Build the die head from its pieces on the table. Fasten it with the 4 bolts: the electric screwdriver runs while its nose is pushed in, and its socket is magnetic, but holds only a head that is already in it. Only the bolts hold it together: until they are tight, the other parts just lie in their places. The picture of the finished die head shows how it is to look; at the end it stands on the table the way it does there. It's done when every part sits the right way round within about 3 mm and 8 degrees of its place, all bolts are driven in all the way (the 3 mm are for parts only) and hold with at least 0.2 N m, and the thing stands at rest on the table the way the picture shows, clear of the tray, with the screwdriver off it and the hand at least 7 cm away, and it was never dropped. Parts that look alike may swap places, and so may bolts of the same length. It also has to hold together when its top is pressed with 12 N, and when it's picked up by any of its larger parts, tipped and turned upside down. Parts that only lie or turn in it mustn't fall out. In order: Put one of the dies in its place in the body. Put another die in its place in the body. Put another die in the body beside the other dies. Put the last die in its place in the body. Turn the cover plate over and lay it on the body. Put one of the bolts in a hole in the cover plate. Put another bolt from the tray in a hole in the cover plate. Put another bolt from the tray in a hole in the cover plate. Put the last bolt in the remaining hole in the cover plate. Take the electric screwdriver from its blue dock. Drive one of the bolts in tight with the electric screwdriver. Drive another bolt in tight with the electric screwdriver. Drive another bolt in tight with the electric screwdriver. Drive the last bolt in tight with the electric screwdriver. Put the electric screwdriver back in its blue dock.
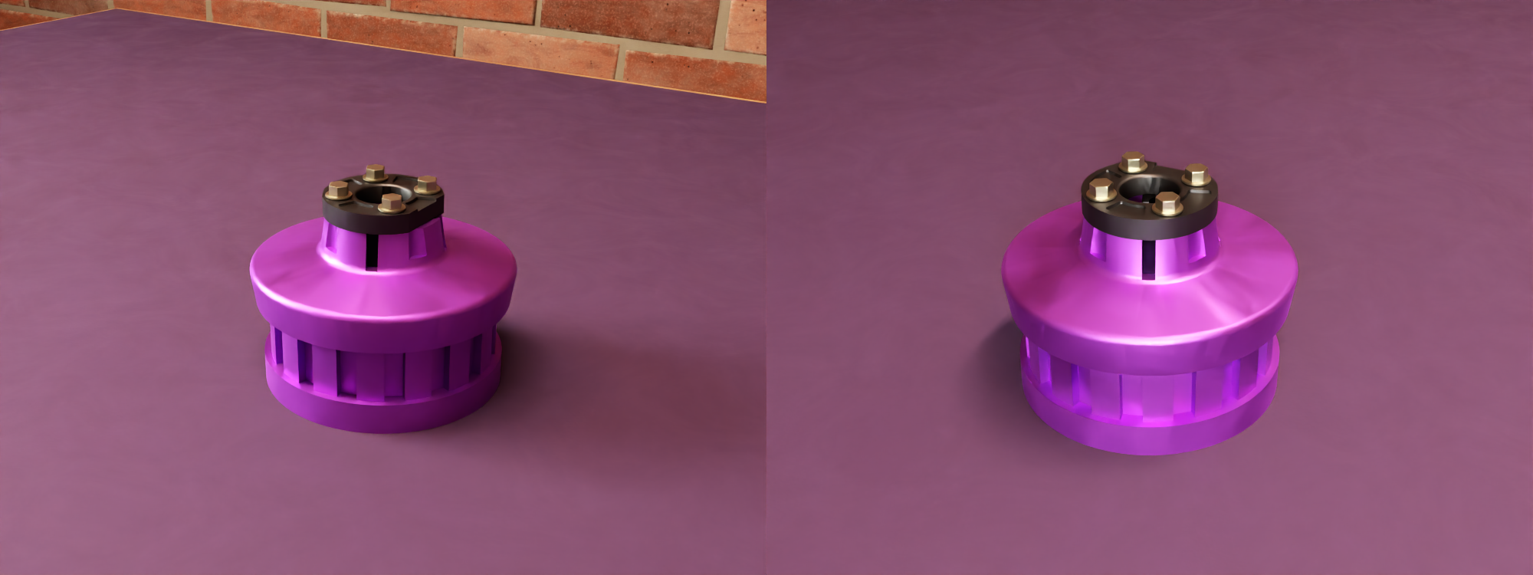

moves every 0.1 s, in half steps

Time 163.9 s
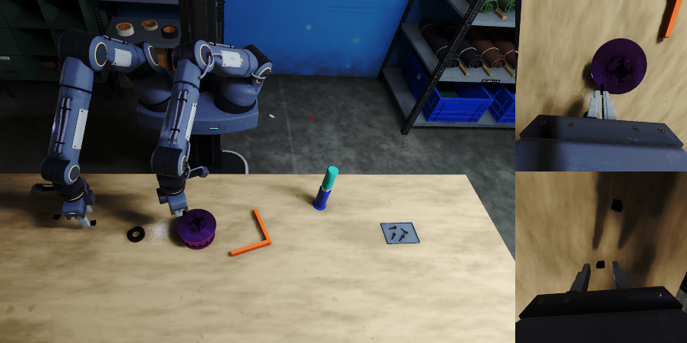C551 R386739389500600500482500598040e399629448 L458723386501600500536500407003e466638461

L509504459
L506508461
L505512470
L503512482
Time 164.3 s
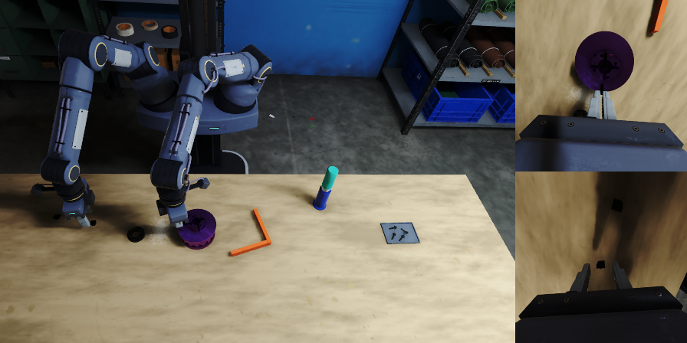C551 R386739389500600500482500598040e399629448 L459725379501600500536500407003e470646454

L503510494
L502506500
hold
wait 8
L501500504
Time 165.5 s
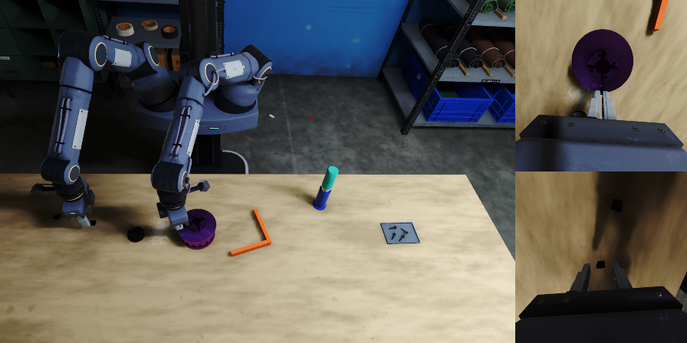C551 R386739389500600500482500598040e399629448 L459726378501600500536500407003e470647453

hold
L503502505
L505502507
L507502507
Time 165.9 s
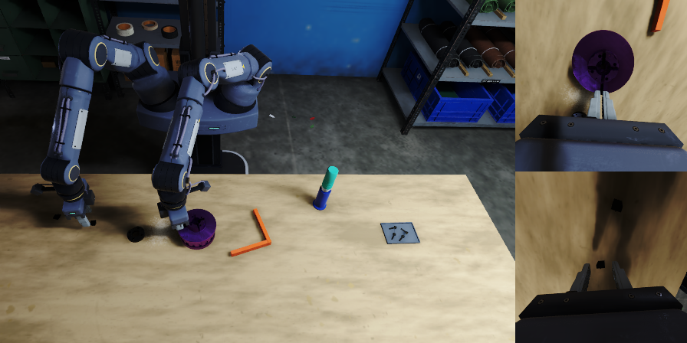C551 R386739389500600500482500598040e399629448 L459727379501600500536500407003e470647454

L507500505
L511500506
L513498506
L513498508
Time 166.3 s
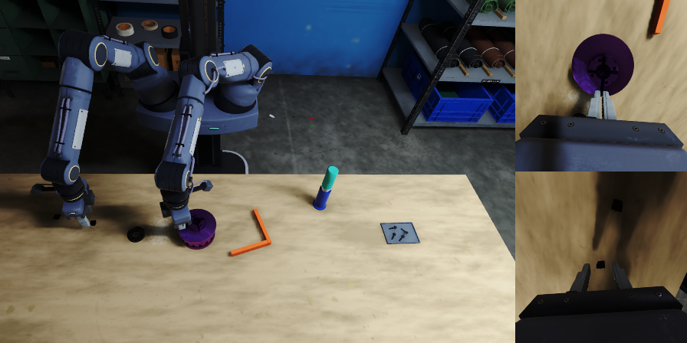C551 R386739389500600500482500598040e399629448 L461727379500600500536499407003e470645454

L511498508
L507500505
L505502505
L506502503
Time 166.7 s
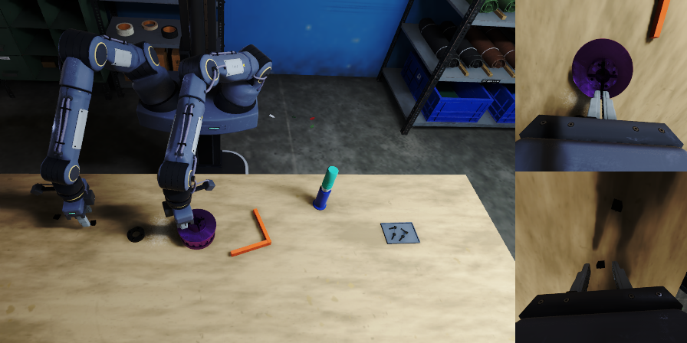C551 R386739389500600500482500598040e399629448 L462727380501600500536499407003e470645454

hold
hold
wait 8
L502498502500502500540
L502498502500502500540
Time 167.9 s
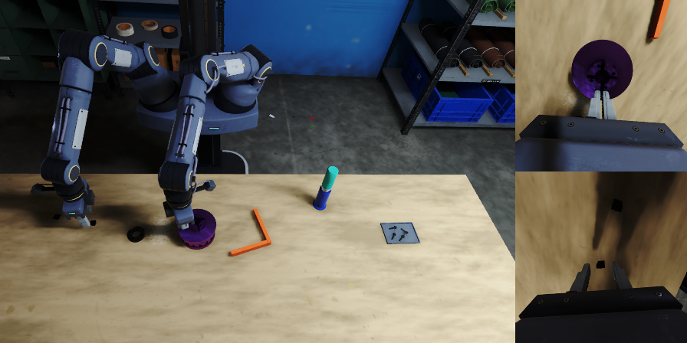C551 R386739389500600500482500598040e399629448 L463728380501600500535500406003e471645454

L502498502500500500540
L502498502500500500540
L502498502500500500540
L502500502500500502535
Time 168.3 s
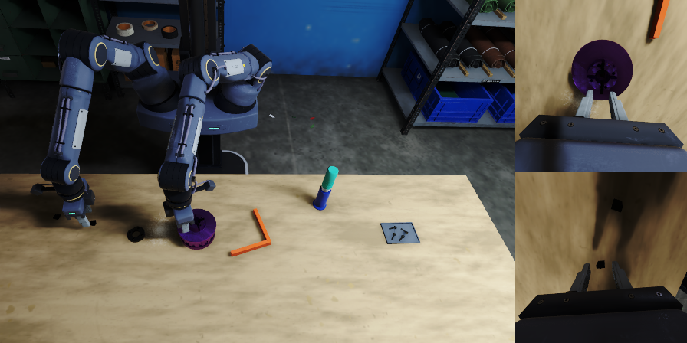C551 R386739389500600500482500598040e399629448 L463728380501600500535500406036e471645454

hold
hold
hold
hold
L502498502500502500500
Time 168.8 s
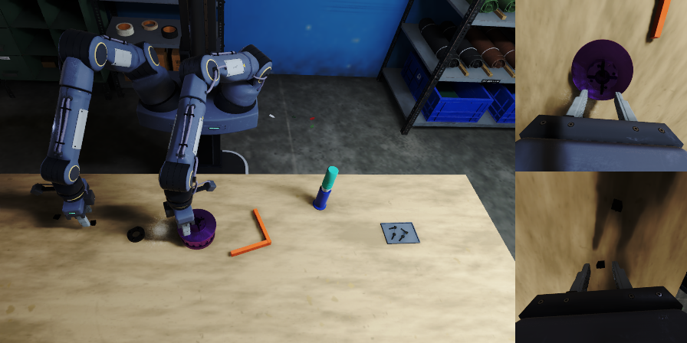C551 R386739389500600500482500598040e399629448 L463728380500600500536500407050e471645454

L501498504500508500500
L503498509500518500500
L504498513500530500500
L504498515500540500500
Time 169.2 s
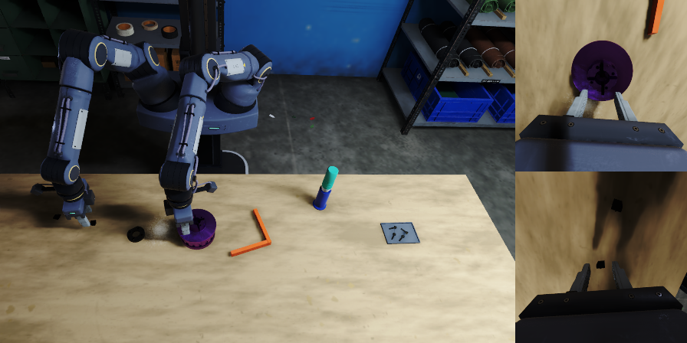C551 R386739389500600500482500598040e399629448 L463728381500600500524500403050e471643455

L503498517498550500500
L503498521500556500500e499484508
L501498520500558500500
L501498518500554500500
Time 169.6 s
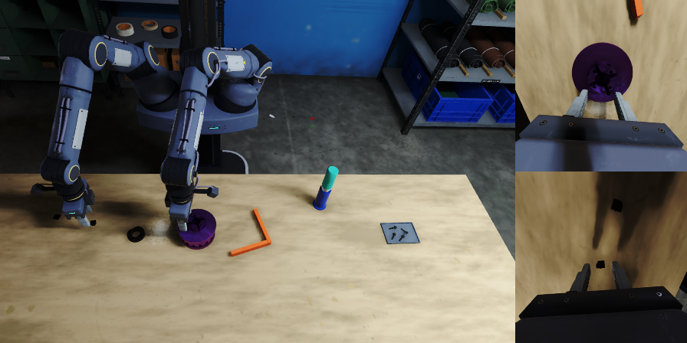C551 R386739389500600500482500598040e399628448 L463728384500600500487500401050e471639457

L503500519500546500500
L508498515500534500500
L510498512500522500500
L515498510500512500500
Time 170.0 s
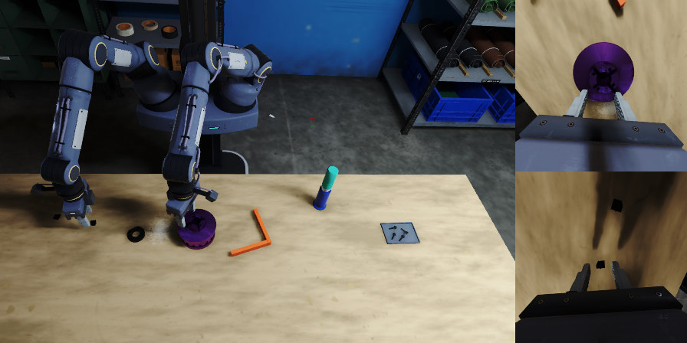C551 R386739389500600500482500598040e399628448 L464728387501600500461500408050e473636458

L515500508
L513500506500502500500
L511500506
L509498506
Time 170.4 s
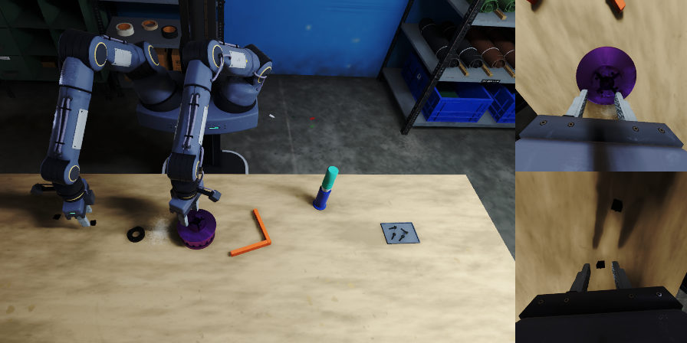C551 R386739389500600500482500598040e399628448 L466728388500600500459500409050e474635458

hold
L507498505
hold
hold
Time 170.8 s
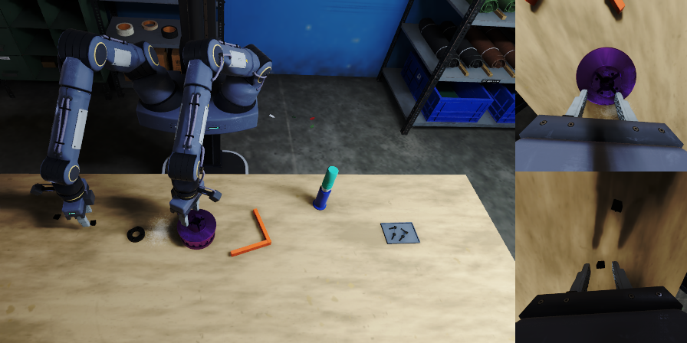C551 R386739389500600500482500598040e399628448 L466728388500600499458499409050e474634458

L503498505
L502494502
L496484501
L492472501
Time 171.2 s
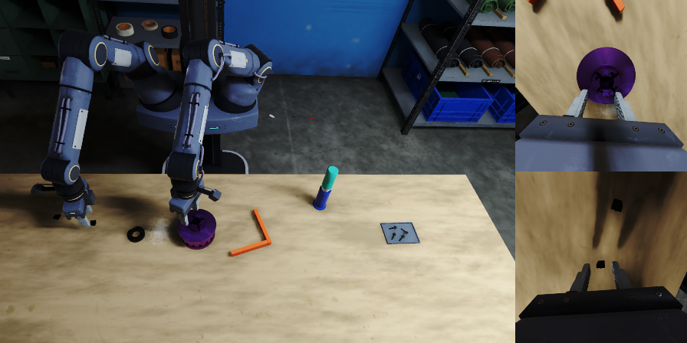C551 R386739389500600500482500598040e399628448 L466726388500600500459500409050e474634459

L490464500
L494466499
L496470499
L498478500
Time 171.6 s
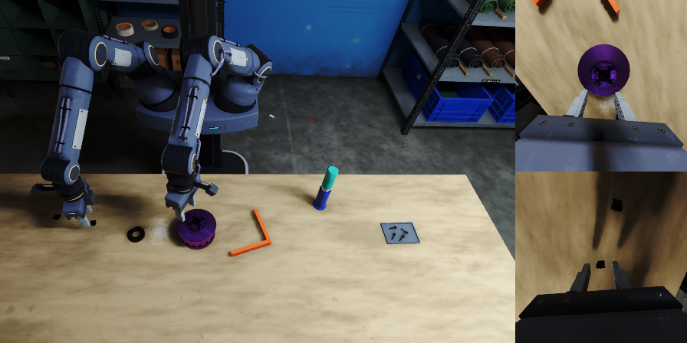C551 R386739389500600500482500598040e399628448 L464720387501600500459500409050e474632460

hold
hold
hold
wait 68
R502500500500502500490
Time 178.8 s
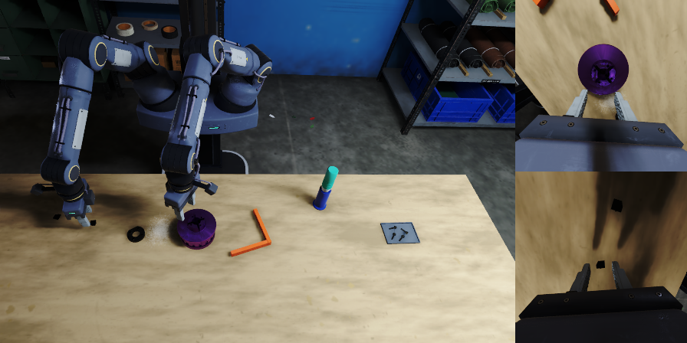C551 R386739389500600500482500598040e399628448 L464719387501600500459500409050e474632460

R502506500
R502512502
R504520501
R504524501
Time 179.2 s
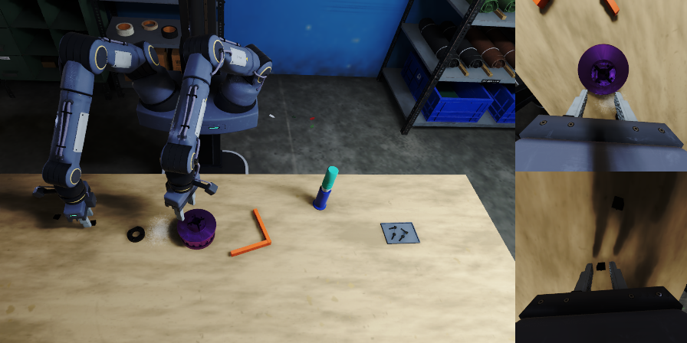C551 R387742389500600500483500599030e399630446 L464719387501600500459500409050e474632460

R504526499
R502520498
R502514500
R502506502
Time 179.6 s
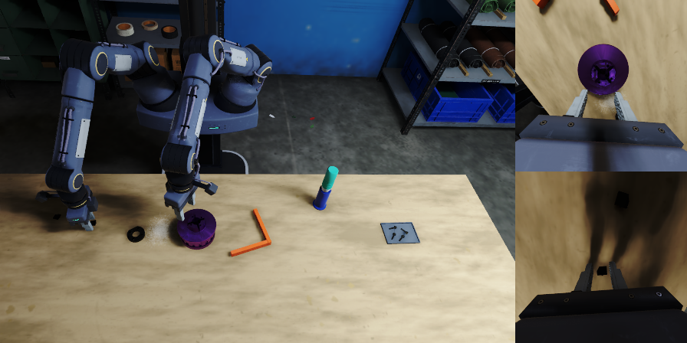C551 R387746389500600500483500599030e399633444 L464719387501600500459500409050e474632460

R502502502500500500484
hold
hold
hold
hold
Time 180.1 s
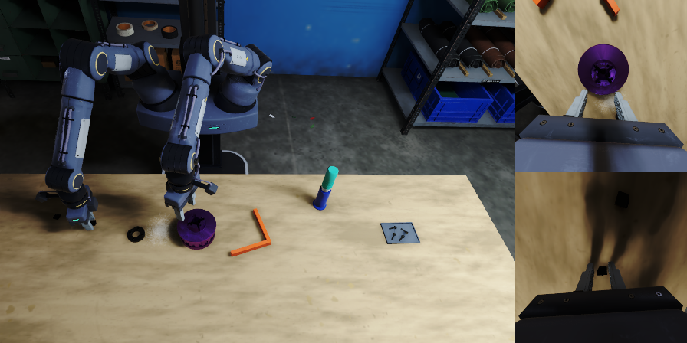C551 R387746389500600500483500599020e399633444 L464719387501600500459500409050e474632460

hold
hold
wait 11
R502496502 L502494502500500502500
R502486502 L503486505499504504470
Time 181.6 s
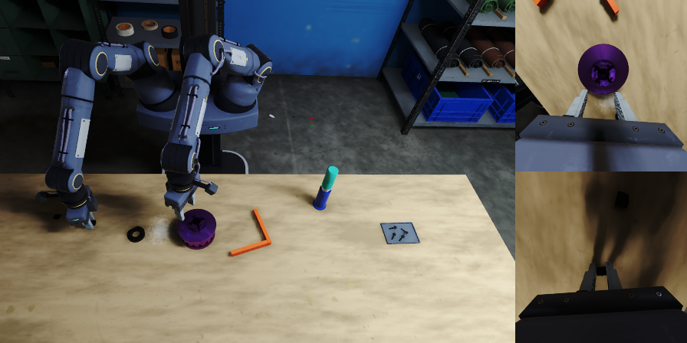C551 R387746389500600500483500599018e399633444 L464719387500600500459500409050e474632460

R512466504499500496500 L502476511498512510500
R527448508500502490500 L499466518497524516500
R550438514501502482500 L496464528494536525500
R570436519502504472500 L494466536490548535500
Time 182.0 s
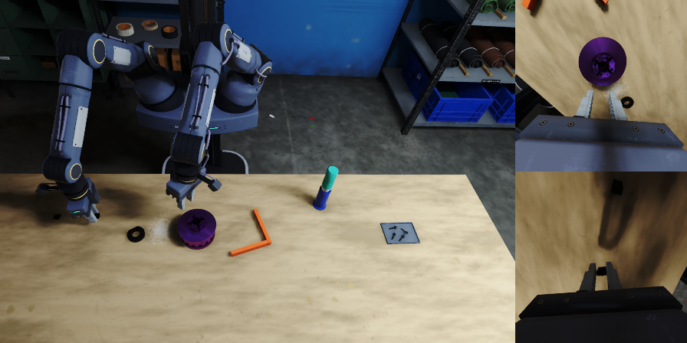C551 R393736390509600500484501599018e398627448 L463713391486599498443491419021e480625463

R585434526504504464500 L493466541485556540500
R598436532505506458500 L489464541481560544500
R602438533505506456500 L489466543477560543500e591466515
R606434531505506454500 L491466545473558544500
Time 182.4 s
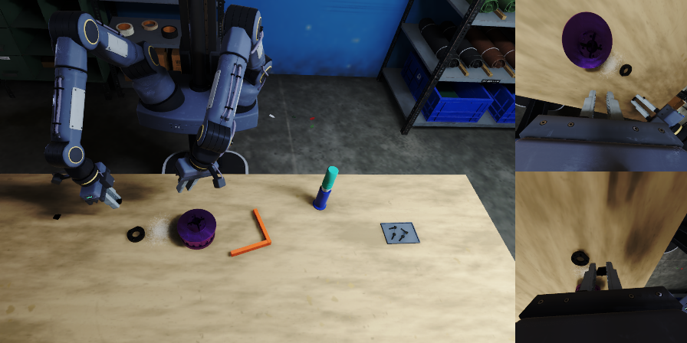C551 R413723396537593502489502599018e393620456 L461706399456590497422461452020e499614467

R606430531505506454500 L489470545469554544500
R602432531505506454500 L487474541465548539500
R599444528505504458500 L481486531468540533500
R594464523506504464500 L474502524474530524500
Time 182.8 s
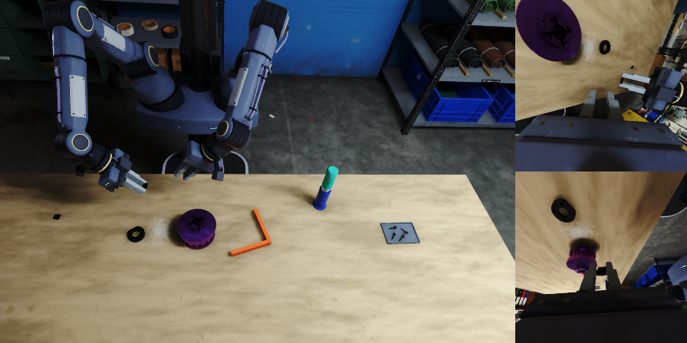C551 R434711402562578503493501600018e389617461 L457702407434575496426434488020e516612469

R579490515504502474500 L469518513485518516500
R564510508503502484500 L468528507492508509500
R544520505501500492500 L473526502
R528520504 L481520503
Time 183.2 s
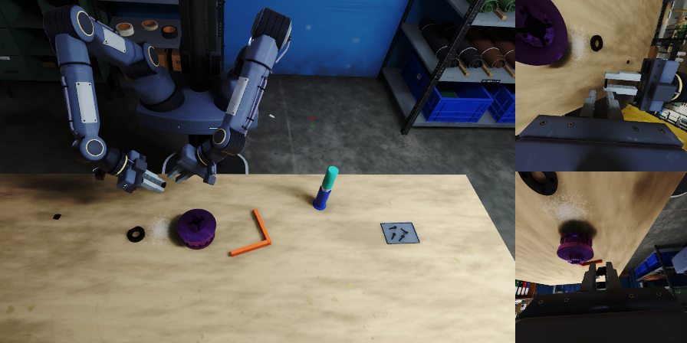C551 R445713403570571505494500600018e389619458 L451707408430571496429429496020e518615465

R512514504 L489510502
R504506503
hold
hold
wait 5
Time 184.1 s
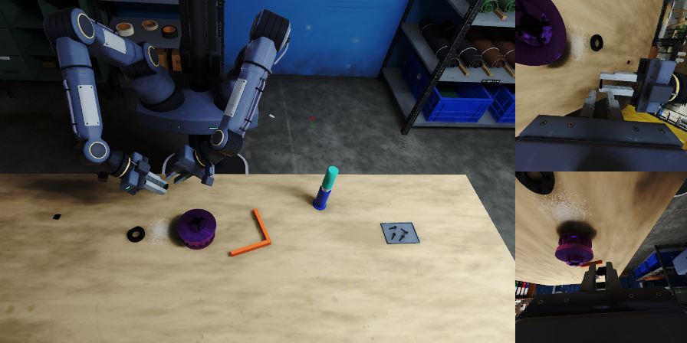C551 R446715403570571505494500600018e390620457 L451708408430571496429429496020e517616465

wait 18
L500498502500500500493
L500500500
L498502500
L494508499
L492512501502500502500
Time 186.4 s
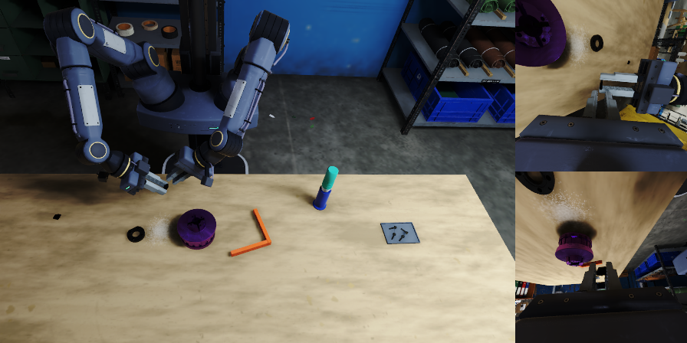C551 R446715403570571504494500600018e390620457 L450709407430571496429429496013e517616464

L490512498
L492512497
L492508499500500502500
L496504501
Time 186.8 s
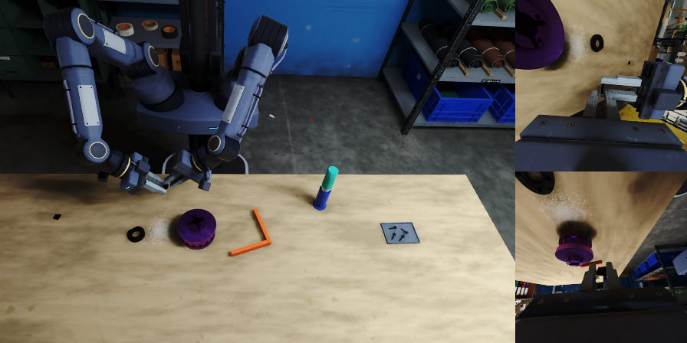C551 R446715403570571504494500600018e390620457 L448712407429570497430429495013e516619461

L498500502
hold
L500498502500500500487
hold
hold
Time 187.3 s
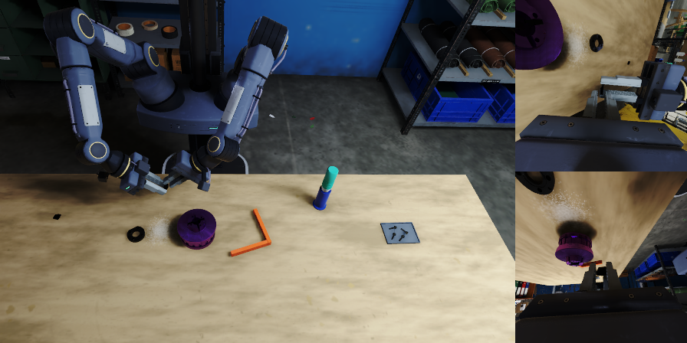C551 R446715403570571505494500600018e390620457 L448712407428570497430428495013e516619461

hold
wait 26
R500498502500500500514
hold
hold
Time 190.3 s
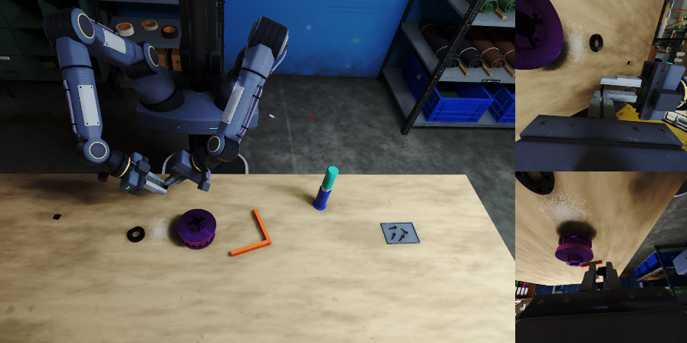C551 R446715403570571505494500600018e390620457 L448712407428570497430428495003e516619461

hold
R502498502
hold
hold
R495494503
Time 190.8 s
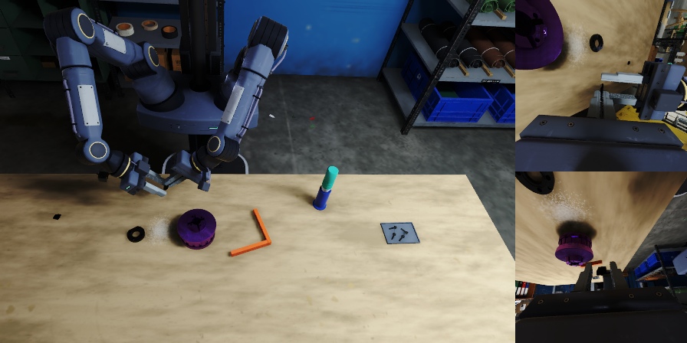C551 R446715403570571505494500600032e390620457 L448712407428570497430428495003e516619461

R487486504
R471476503 L506496501500498498500
R457468503500500502508 L512492500501498496500
R437468500501502508500 L527488496504496486500
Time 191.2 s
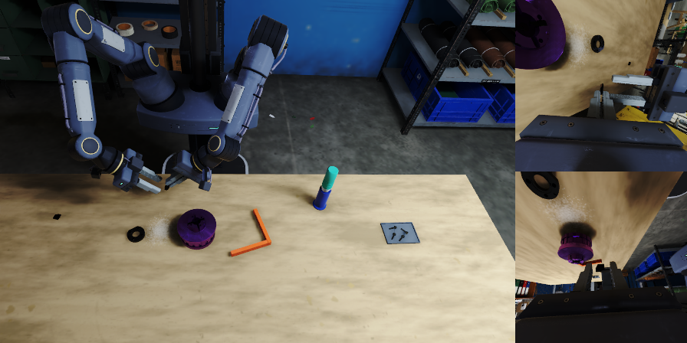C551 R441711404570572504494500600032e388618460 L449712406429571496430429494003e516618462

R422476495502502512500 L542488491508494473500
R408492491503504519500 L559494483511490459500
R399510488504506525500 L571502477513484445500
R399524488503508529500 L577506474514478435500
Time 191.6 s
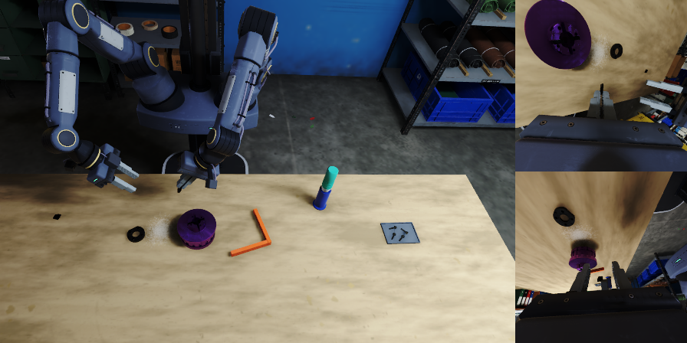C551 R423709402561580504497497600040e386616463 L460710403450587498415450484003e507614466

R397530485503508531500 L581510473513476431500
R397532487503508531500 L575516476508478436500e407522499
R399530488503508531500 L564526482504482450500
R396530489501510533500 L544536489502486464500
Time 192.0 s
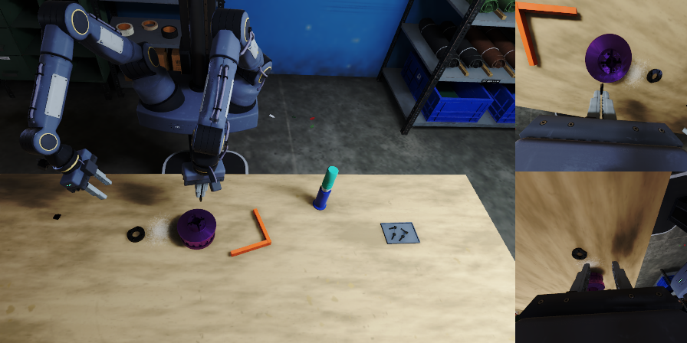C551 R401715399543590503504495600040e386618461 L474714398490600499406491468003e490617466

R396532491501510533500 L529542495502492478500
R396532493501508531500 L512538498
R394530491501508531500 L508528499
R394528491499510532500 L504516503
